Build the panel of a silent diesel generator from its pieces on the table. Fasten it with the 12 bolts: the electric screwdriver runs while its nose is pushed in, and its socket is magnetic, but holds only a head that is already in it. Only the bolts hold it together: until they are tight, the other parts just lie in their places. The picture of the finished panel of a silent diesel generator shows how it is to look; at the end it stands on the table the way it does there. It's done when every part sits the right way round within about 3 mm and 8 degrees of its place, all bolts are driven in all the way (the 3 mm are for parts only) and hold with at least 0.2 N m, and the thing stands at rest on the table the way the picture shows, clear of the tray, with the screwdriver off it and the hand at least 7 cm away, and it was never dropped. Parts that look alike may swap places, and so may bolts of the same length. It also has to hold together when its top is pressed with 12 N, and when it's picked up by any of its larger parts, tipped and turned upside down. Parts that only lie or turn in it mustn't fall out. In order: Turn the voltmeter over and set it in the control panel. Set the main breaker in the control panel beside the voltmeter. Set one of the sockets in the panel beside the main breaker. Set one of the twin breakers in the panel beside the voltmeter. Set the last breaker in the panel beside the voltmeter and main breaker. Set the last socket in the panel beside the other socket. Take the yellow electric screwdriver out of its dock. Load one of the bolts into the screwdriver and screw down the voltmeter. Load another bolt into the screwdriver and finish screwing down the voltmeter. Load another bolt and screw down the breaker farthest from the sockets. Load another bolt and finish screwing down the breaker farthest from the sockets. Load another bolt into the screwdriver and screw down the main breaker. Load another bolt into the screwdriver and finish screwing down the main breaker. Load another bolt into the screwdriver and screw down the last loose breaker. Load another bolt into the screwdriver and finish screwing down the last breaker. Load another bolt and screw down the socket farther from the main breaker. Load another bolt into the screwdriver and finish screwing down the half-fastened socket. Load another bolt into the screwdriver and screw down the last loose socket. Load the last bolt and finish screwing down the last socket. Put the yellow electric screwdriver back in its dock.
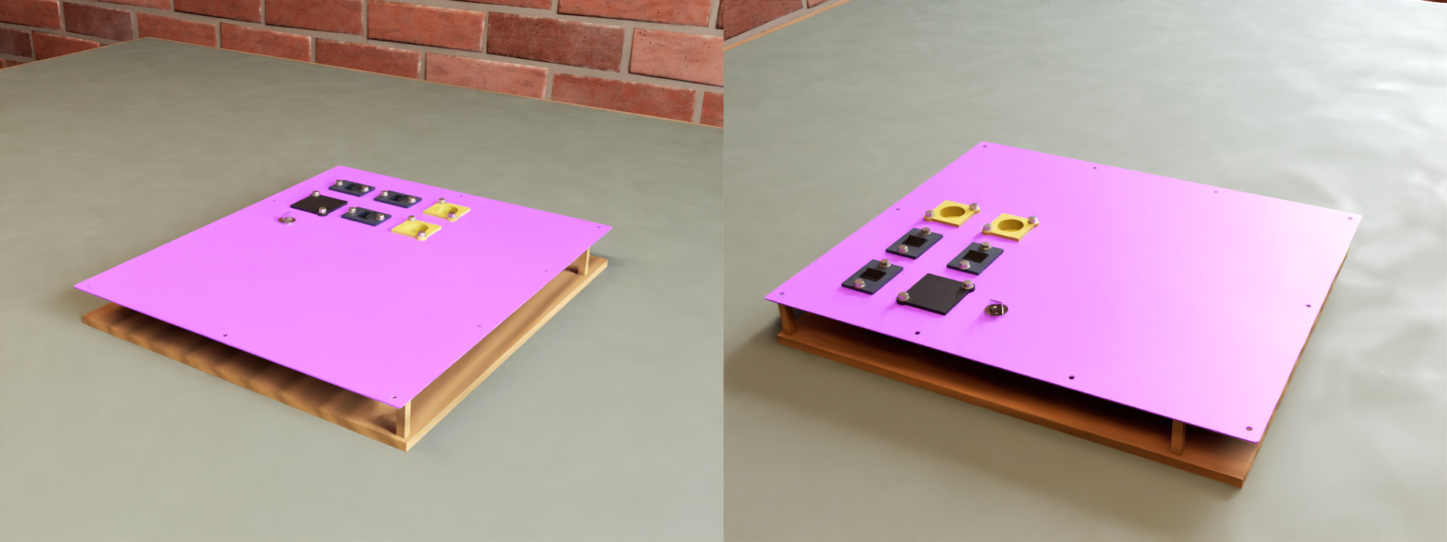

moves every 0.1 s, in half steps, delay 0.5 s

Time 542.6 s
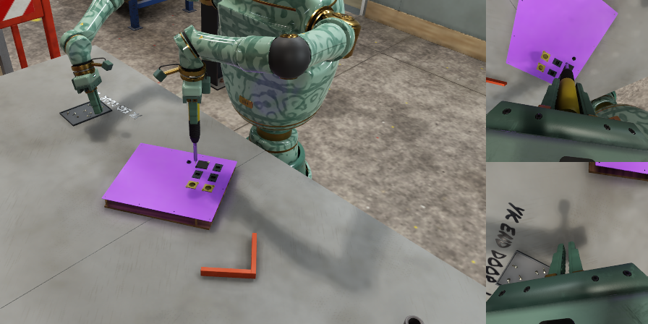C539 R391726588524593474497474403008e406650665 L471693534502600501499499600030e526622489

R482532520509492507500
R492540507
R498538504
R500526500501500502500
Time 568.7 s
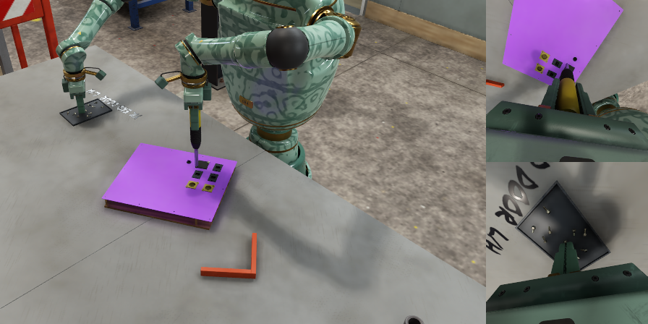C539 R369742612499600499525499403002e406652664 L472698534502600500499500600030e524618491

Le500502500
hold
L504512500500500500500
L507510500499500503500
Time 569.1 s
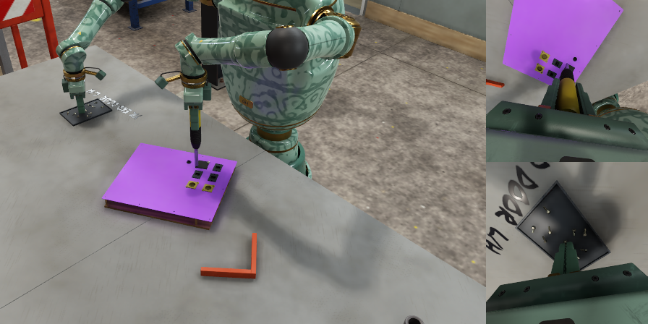C539 R369742612499600499525499403002e406652664 L472698534502600500499500600030e524618491

L507510500499500503500
L505512501498500501500
L505512501498500501500
L505512501499500503500
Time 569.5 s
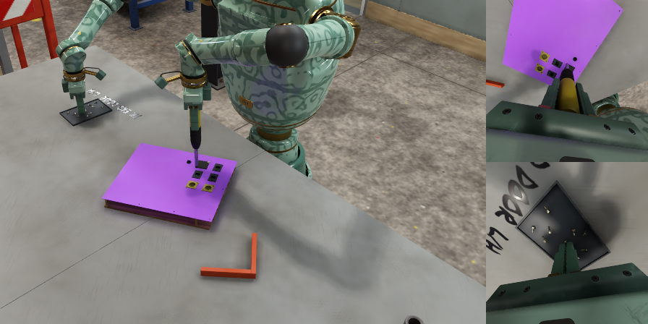C539 R369742612500600499525499403002e406652664 L472698534502600500499500600030e524617491

L504512500498500501500
hold
L502512499
L502512499500500500500
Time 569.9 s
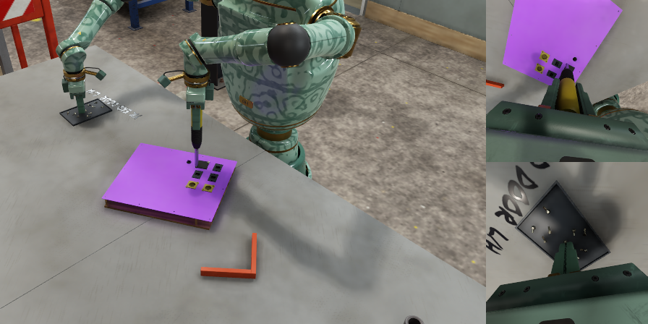C539 R369742612499600499525499403002e406652664 L473698534499600499499501600030e525616491

L503514498
L502512499
hold
L502510499
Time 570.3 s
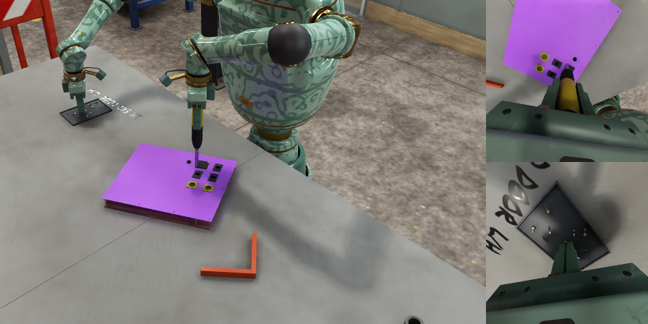C539 R369742612499600499525499403002e406652664 L473698534498600498499502600030e525616491

hold
L502512499
hold
L499512498501500497500
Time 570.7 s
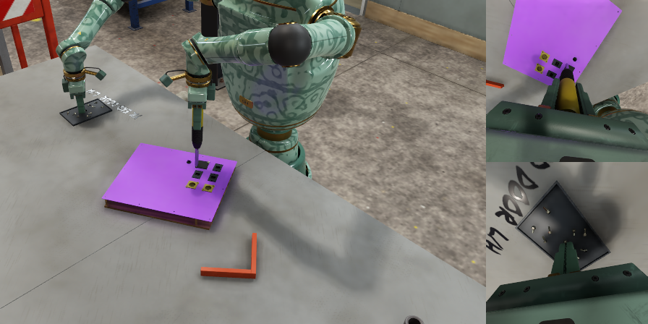C539 R369742612499600499525499403002e406652664 L473698534498600498499502600030e525616491

L498512497502500496500
L498512497502500496500
L501512497502500496500
L499512498502500496500
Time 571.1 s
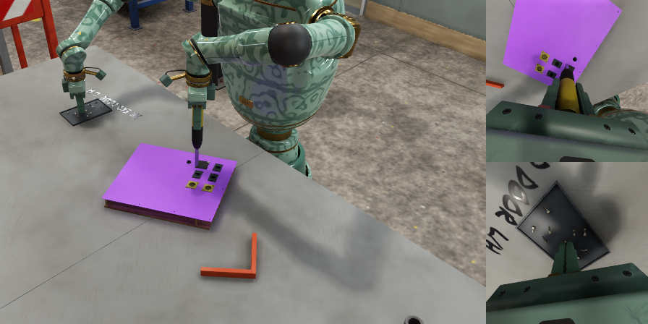C539 R369742612499600499525499403002e406652664 L473698534498600498499501600030e525616491

L499512498
hold
hold
hold
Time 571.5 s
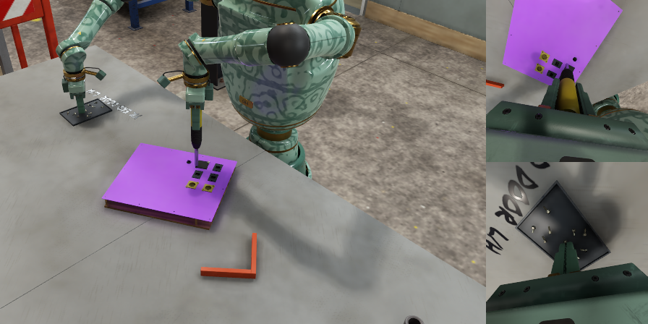C539 R369742612499600499525499403002e406652664 L473698534500600500499500600030e525616491

hold
hold
hold
hold
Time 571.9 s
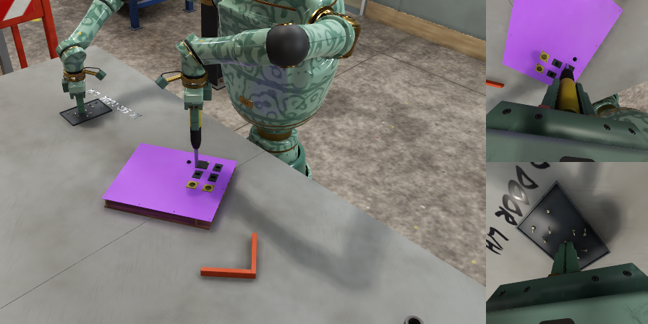C539 R369742612499600499525499403002e406652664 L472698534502600500499500600030e524617491

hold
hold
hold
hold
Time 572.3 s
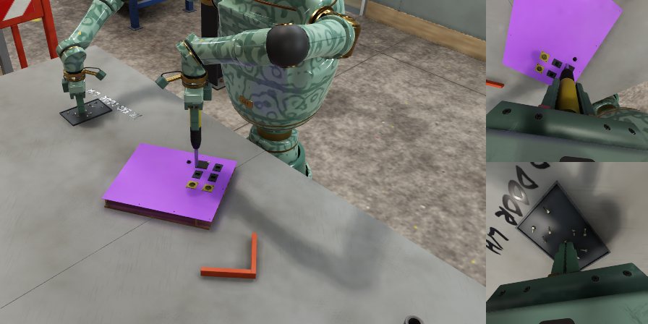C539 R369742612499600499525499403002e406652664 L472698534501600500499500600030e524617491

hold
hold
hold
Le497498502
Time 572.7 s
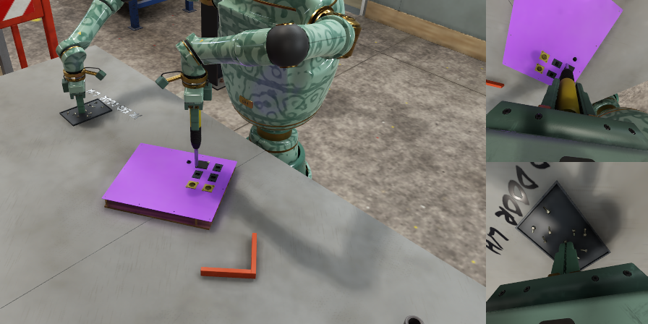C539 R369742612499600499525499403002e406652664 L472698534501600500499500600030e524617491

hold
hold
hold
L501512497502500499500
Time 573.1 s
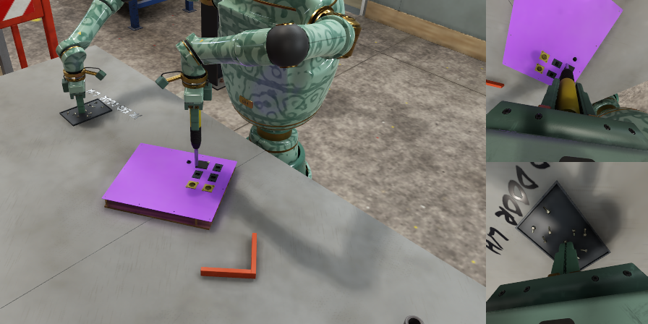C539 R369742612499600499525499403002e406652664 L472698534501600500499500600030e524617491

L498512497502500496500
L498512497502500496500
L499512498502500496500
L499512498502500496500
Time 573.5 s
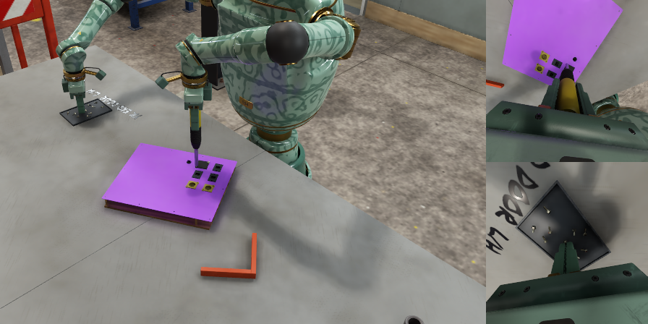C539 R369742612499600499525499403002e406652664 L472698534502600500499500600030e524615492

L499512498502500496500
hold
hold
hold
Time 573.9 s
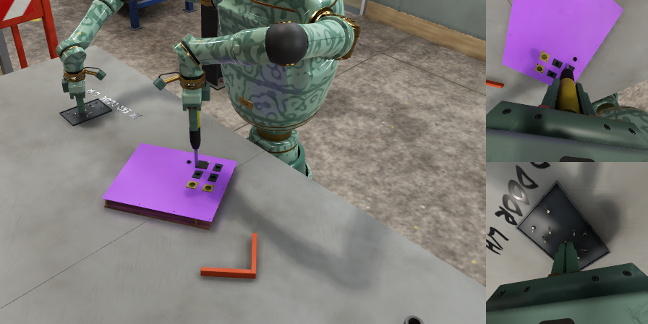C539 R369742612499600499525499403002e406652664 L472698533503600502499498600030e524616492

L503510501
hold
L504512500
hold
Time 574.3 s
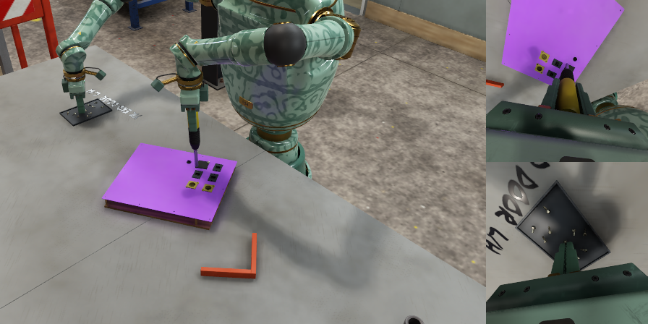C539 R369742612499600499525499403002e406652664 L471699533505600502499498600030e523616492

hold
hold
hold
L505512501
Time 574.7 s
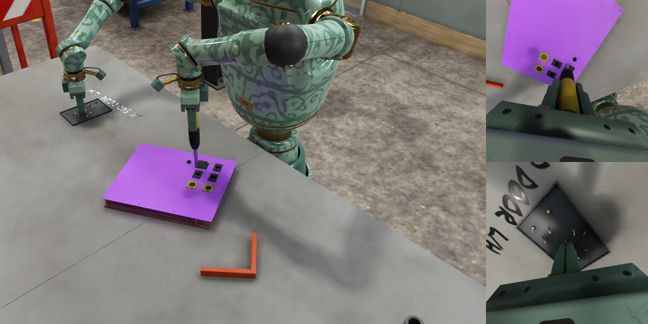C539 R369742612499600499525499403002e406652664 L471698533505600503499497600030e523617492

L505512501498500501500
L508512502498500501500
L507512500498500501500
L505512501498500501500
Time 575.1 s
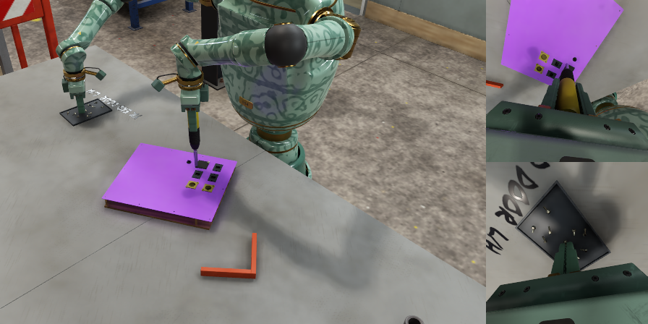C539 R369742612499600499525499403002e406652664 L471698533505600503499497600030e523617492

L505512501498500501500
L505512501
hold
hold
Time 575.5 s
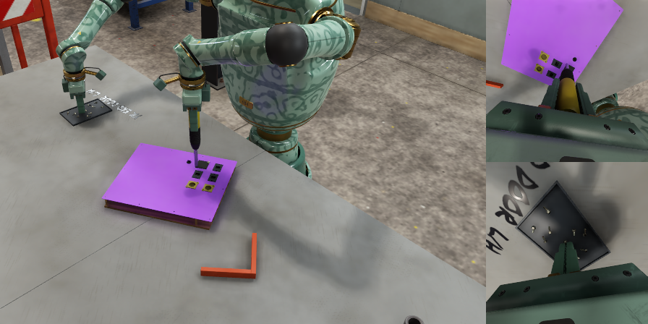C539 R369742612499600499525499403002e406652664 L472699533503600502499498600030e524616492

hold
hold
hold
L503512498
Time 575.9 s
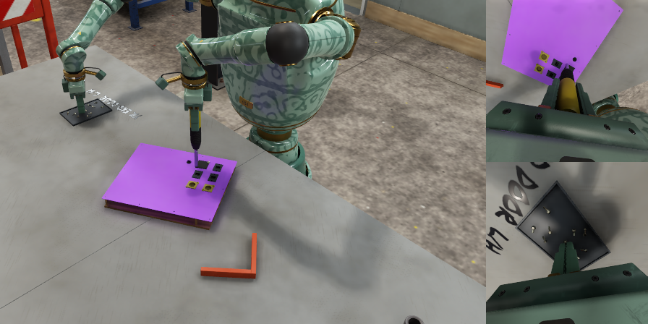C539 R369742612499600499525499403002e406652664 L472699534501600501499499600030e524616492

hold
hold
L503512501
hold
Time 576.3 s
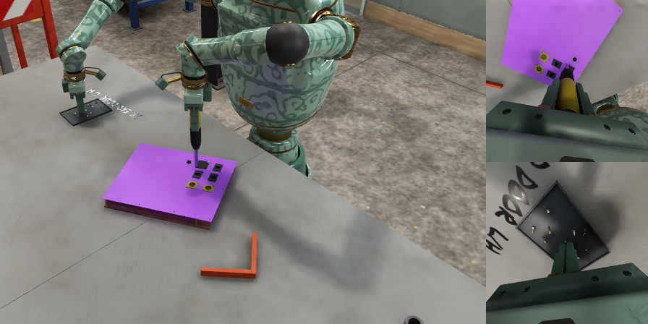C539 R369742612499600499525499403002e406652664 L472699534501600501499499600030e524616492

hold
hold
hold
hold
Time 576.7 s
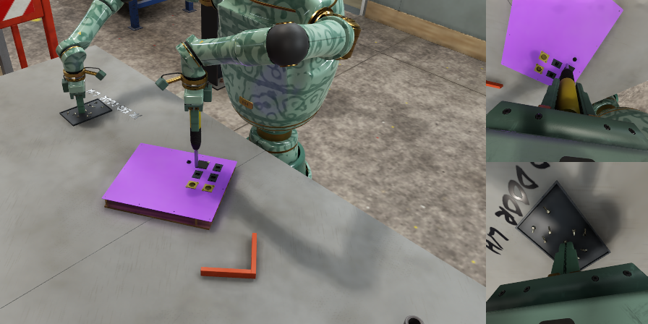C539 R369742612499600499525499403002e406652664 L472699534501600501499499600030e524616491

hold
hold
hold
hold
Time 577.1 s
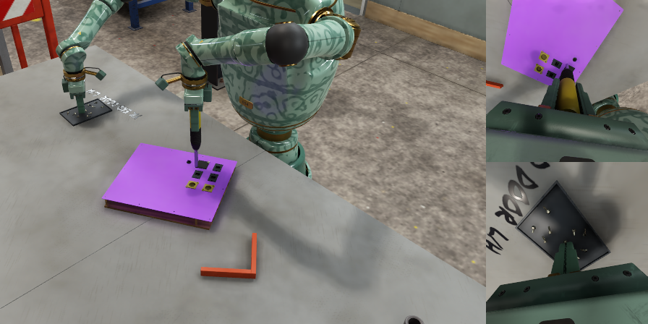C539 R369742612499600499525499403002e406652664 L472699534501600501499499600030e524616492

L503512498
hold
hold
hold
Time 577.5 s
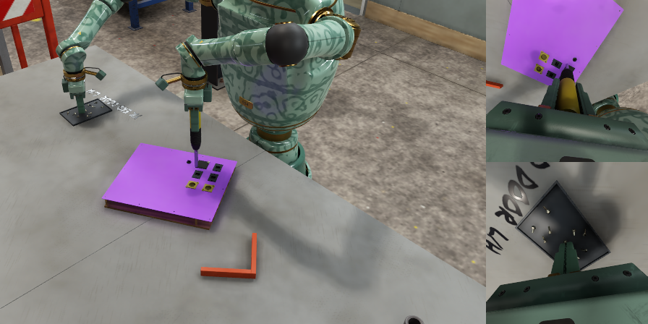C539 R369742612499600499525499403002e406652664 L472699534501600501499499600030e524616492

hold
hold
hold
hold
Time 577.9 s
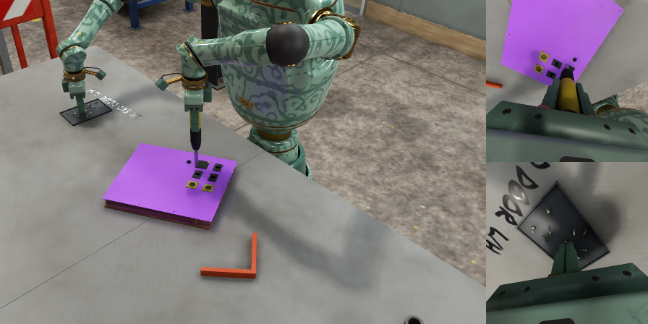C539 R369742612499600499525499403002e406652664 L472699534501600501499499600030e524616491

hold
hold
hold
hold
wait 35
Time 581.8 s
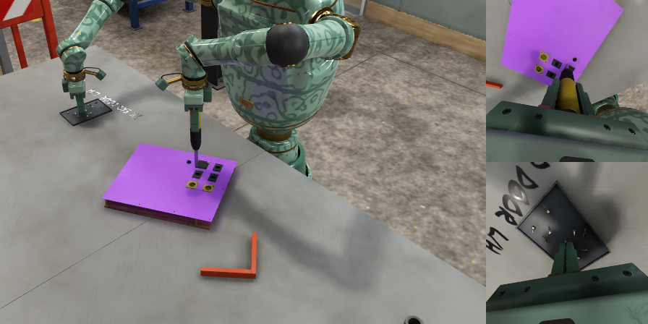C539 R369742612499600499525499403002e406652664 L472699534501600501499499600030e524616491

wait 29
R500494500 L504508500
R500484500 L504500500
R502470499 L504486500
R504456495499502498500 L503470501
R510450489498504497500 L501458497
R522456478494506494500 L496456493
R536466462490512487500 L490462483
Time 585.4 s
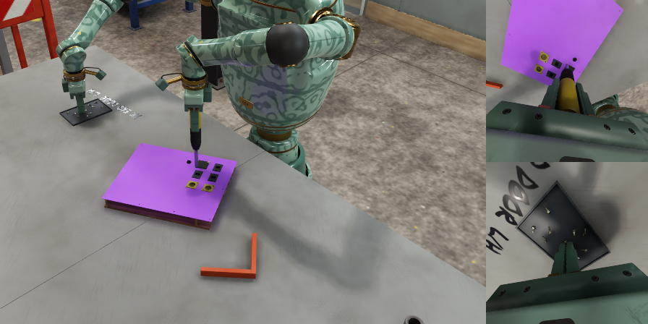C539 R369741612499600499525499403002e406652664 L472699534501600501499499600030e524616491

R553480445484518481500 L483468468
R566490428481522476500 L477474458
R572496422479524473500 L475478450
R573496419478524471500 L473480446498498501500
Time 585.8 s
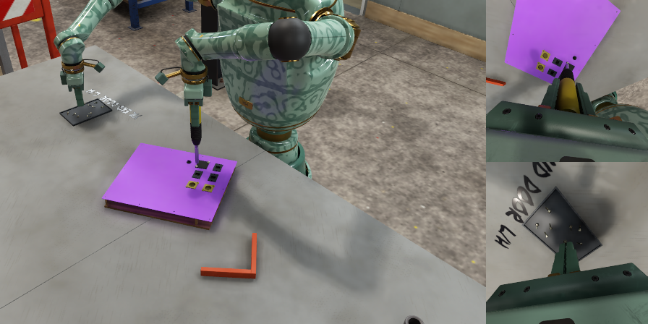C539 R370733610500600498524498403002e406649667 L472694533502600501499499600030e526613492

R571496420480524470500 L473480446
R572496422482524469500e497516476 L475480450
R574496421483524468500 L478482455
R576494420482522466500 L482486466
